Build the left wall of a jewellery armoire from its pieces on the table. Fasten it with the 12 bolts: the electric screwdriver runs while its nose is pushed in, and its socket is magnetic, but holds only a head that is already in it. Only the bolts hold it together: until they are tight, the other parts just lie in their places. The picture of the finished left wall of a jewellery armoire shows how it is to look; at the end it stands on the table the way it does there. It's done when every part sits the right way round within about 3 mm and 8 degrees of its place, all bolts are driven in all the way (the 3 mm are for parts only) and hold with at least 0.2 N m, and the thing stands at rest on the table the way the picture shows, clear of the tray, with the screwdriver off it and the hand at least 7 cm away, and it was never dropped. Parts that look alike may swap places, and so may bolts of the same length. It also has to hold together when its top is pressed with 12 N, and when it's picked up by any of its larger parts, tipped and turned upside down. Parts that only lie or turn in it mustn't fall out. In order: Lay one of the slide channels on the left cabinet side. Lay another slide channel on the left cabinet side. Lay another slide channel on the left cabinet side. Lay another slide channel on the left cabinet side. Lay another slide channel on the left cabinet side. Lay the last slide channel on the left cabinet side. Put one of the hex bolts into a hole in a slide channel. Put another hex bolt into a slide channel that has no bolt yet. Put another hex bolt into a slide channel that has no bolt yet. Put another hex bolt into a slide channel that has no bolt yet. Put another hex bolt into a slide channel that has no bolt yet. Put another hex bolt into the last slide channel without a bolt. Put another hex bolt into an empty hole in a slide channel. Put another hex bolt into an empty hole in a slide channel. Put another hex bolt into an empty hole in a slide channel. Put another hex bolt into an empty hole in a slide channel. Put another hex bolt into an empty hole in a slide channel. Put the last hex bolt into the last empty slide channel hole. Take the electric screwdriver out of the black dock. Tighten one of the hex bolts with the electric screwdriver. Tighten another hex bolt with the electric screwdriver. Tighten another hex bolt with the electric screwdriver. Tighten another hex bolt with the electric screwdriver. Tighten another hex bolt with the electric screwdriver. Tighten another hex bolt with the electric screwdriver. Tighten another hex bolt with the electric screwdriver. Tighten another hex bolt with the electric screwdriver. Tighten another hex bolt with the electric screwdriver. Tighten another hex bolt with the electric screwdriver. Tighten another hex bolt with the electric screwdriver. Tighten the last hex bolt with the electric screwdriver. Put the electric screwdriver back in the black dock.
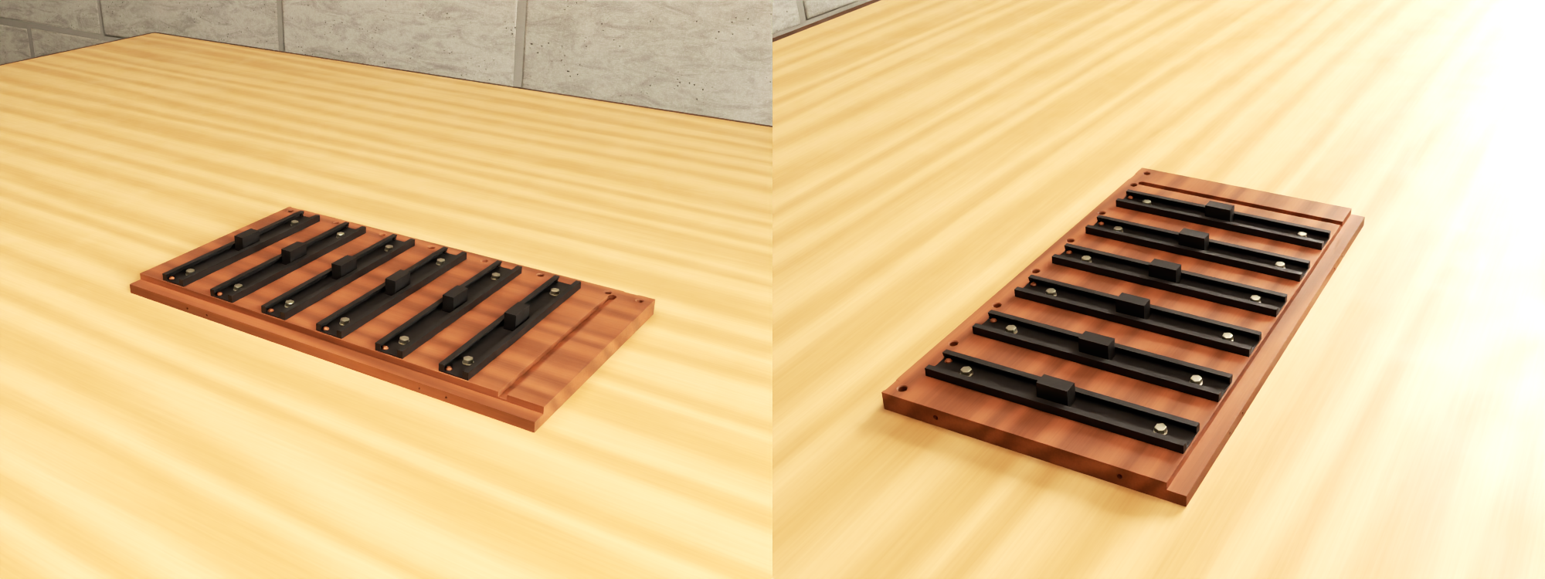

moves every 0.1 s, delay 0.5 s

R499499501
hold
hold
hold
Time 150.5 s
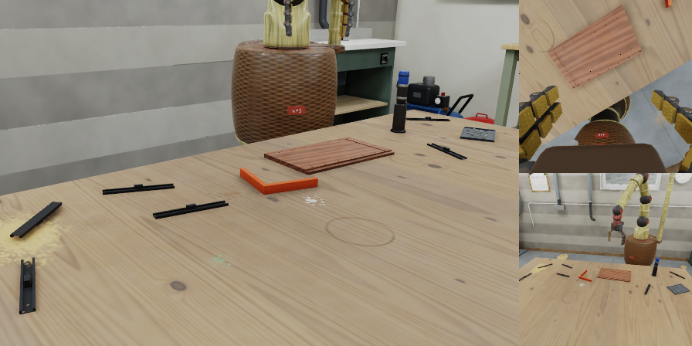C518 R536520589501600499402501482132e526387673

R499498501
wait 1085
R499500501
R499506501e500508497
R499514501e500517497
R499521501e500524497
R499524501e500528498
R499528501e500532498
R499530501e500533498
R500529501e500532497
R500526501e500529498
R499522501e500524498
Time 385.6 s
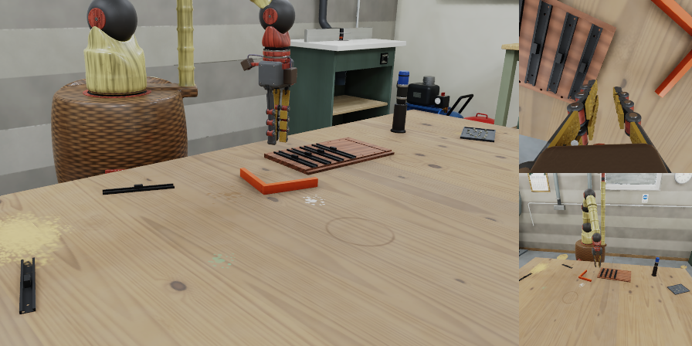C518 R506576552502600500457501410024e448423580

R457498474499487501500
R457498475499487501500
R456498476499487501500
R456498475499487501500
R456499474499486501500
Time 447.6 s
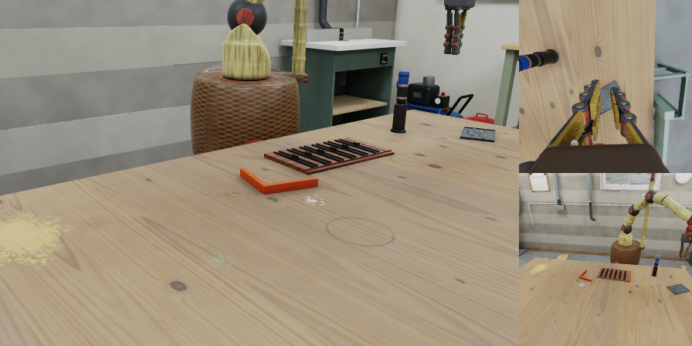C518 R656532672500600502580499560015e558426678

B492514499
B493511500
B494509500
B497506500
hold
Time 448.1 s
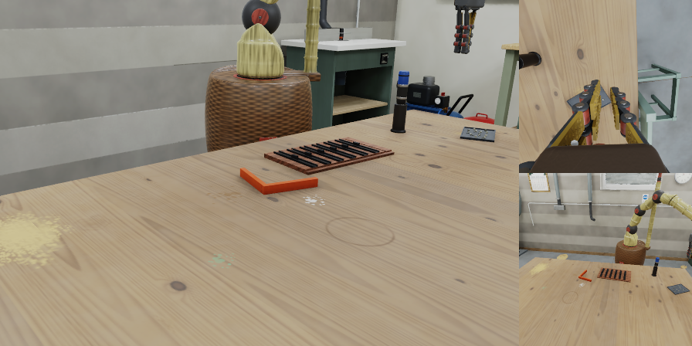C518 R667532682500600502580499560015e567426687

hold
hold
hold
hold
hold
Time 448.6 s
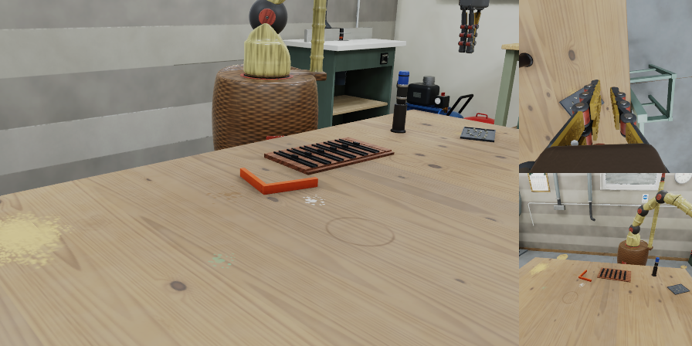C518 R671532685500600502580499560015e571426690

hold
hold
hold
hold
hold
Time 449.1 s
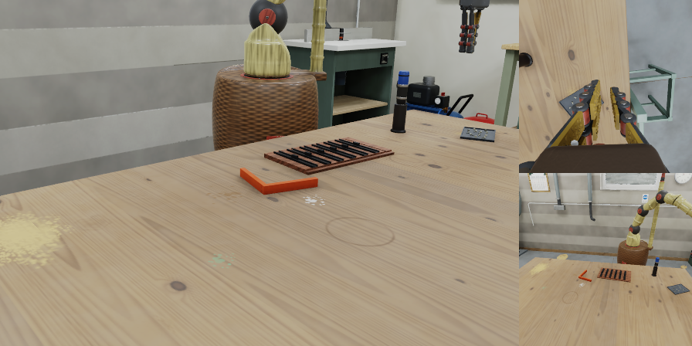C518 R671532685500600502580499560015e571426690

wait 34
R499500499
R498503496
R497509491500500501500
R496518485
R495526478501501502500
R493533472501501502500
R493535469501501502500
R493536469500501502500
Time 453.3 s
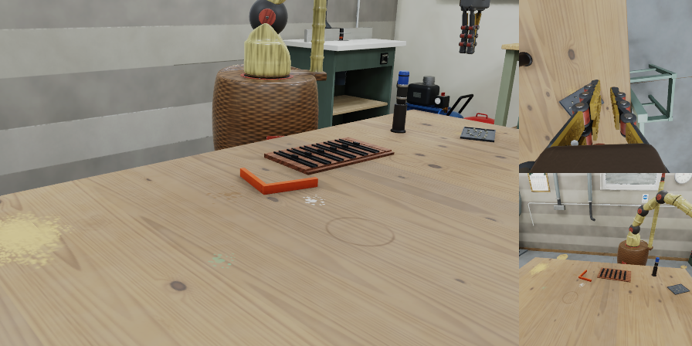C518 R671533684500600502580499560015e572426689

R493536469500501502500
R492536468500500502500
R491536467500500502500
R491535467500501502500
R492534469500501502500
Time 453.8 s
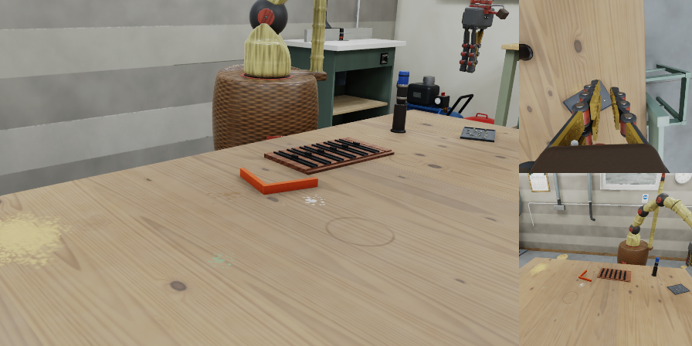C518 R669550670496600504581501559015e578434681

R493533471500501502500
R494531476500500502500
R495526483500500501500
R497519490
R498511497
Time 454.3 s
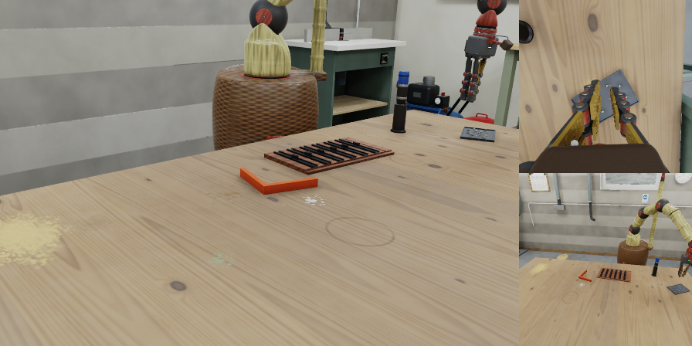C518 R665570652491599505581505558015e585445671

R499504500
R499500501
hold
hold
hold
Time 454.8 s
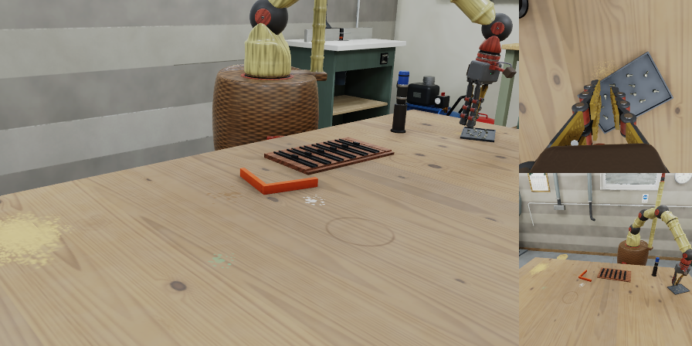C518 R663585642488599506581506558015e590453665

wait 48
R499498500500500500496
R499499500
R500501499500498500500
R500504497500497500506
R500506496500497500500
R500505497500497500500
R500503499
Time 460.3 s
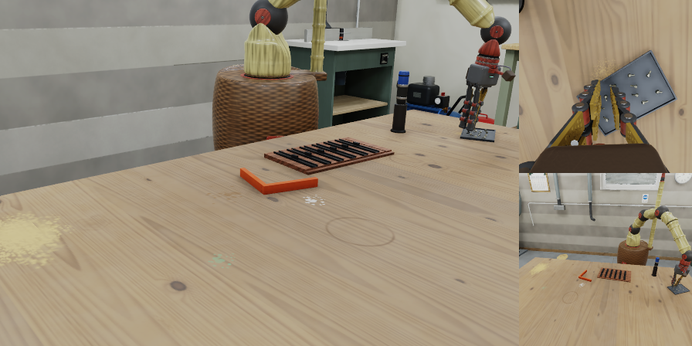C518 R663586642488599505581506558015e590454665

R499502501
R498501501
hold
hold
R499499501
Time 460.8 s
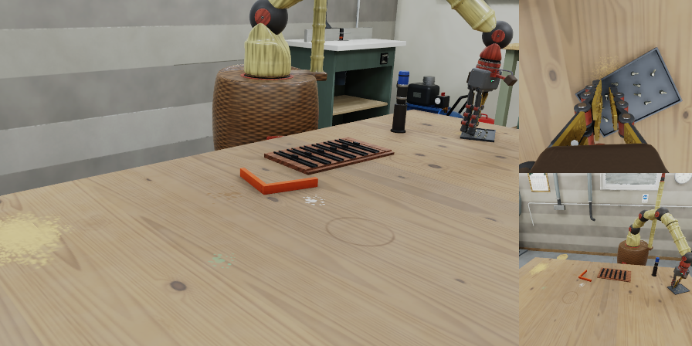C518 R664589640488599505578507562011e592457664

hold
hold
R499499501500500500494
R499499501500500500494
R499499501500500500494
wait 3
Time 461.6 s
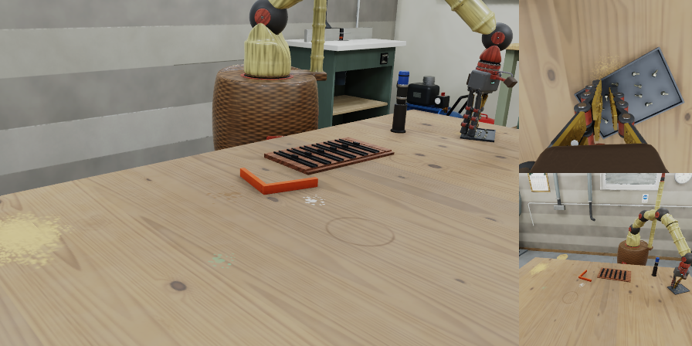C518 R664590640488599505578507562011e592457664

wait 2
R499498501
R499496500
R499493500
R499487500
R498482499500501499500
R492479494500503499500
R484479488500506500500
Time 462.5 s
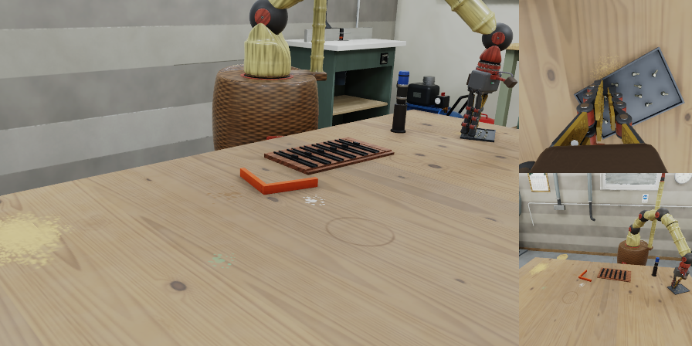C518 R664590640487599505578507562007e592457664

R474485480500509500500
R467490474501512500500
R462495470501514500500
R460497468500514500500
R460498468500514500500
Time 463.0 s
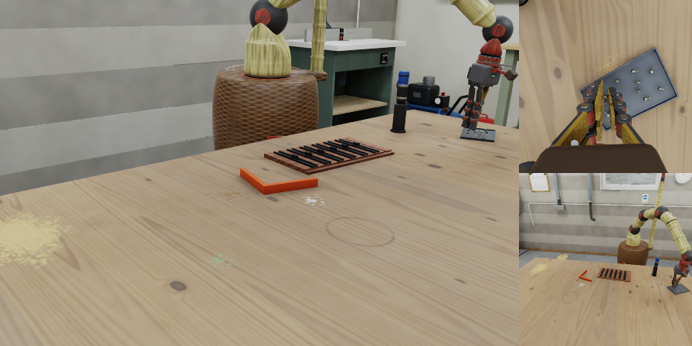C518 R662583638489599505580506559007e587451663

R461496468500514500500
R460497468500515500500
R460498468499515500500
R461498468499514500500
R461498469500514500500
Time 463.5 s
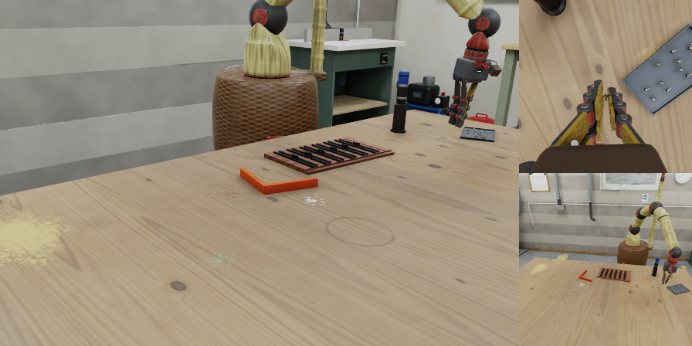C518 R644580622491599509592505539007e576444654

R461498469500514500500
R461498468500514500500
R461497467499514500500
R460497467499515500500
R459498469499515500500
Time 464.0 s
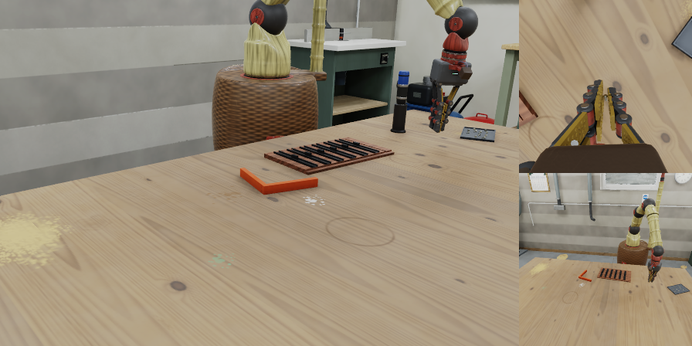C518 R624579604495599511599504513007e564440645

R459498469500514501500
R461497469500514501500
R462497468499514500500
R462498468499514500500
R462498469499514500500
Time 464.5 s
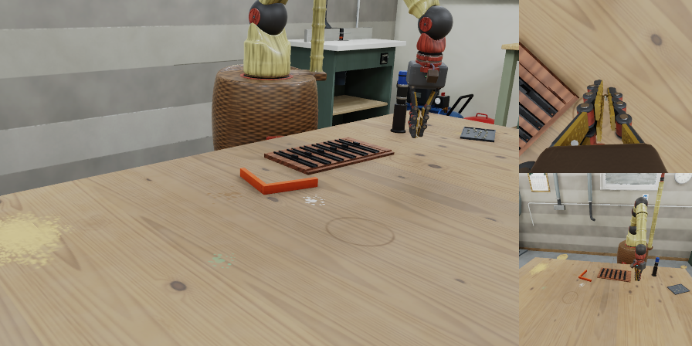C518 R603579586499599512599503486007e552438636

R462498468499515500500
R461497467499515500500
R460497468499514500500
R459499469499514500500
R460499468499514500500
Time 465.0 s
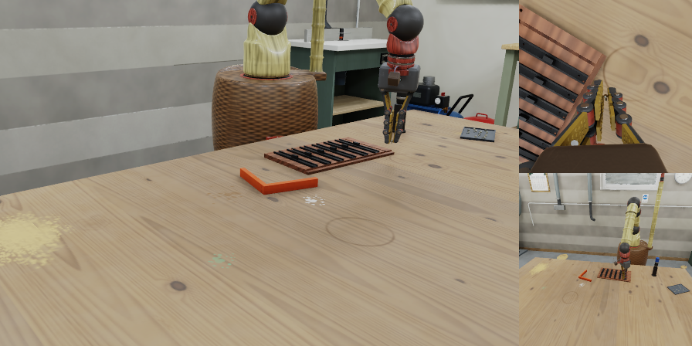C518 R583579568503599512592503461007e541439627

R461499468499514500500
R461499468499515500500
R461498468499515500500
R461497468499514500500
R462497467499514500500
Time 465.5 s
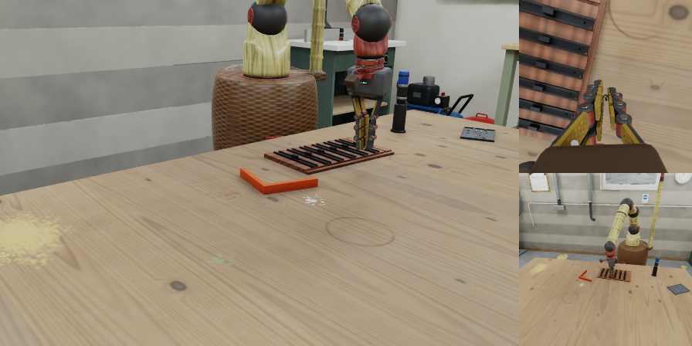C518 R562579550507599511578501437007e530442619

R461498467499515501500
R461500470499514501500
R467502475499512500500
R474505481499509500500
R483508488499506500500
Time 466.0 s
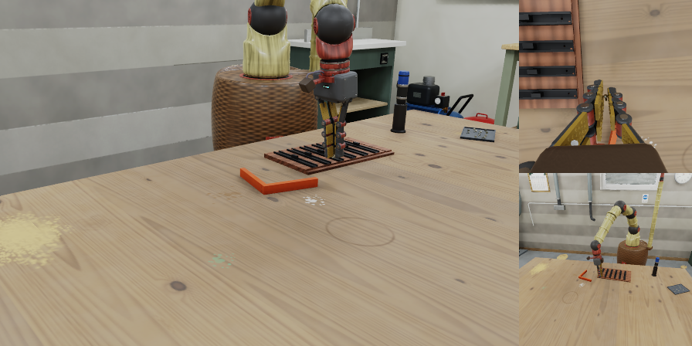C518 R542578531510599508559501419007e519448610

R491508494
R497507499499501501500
R500503501
hold
R500499501
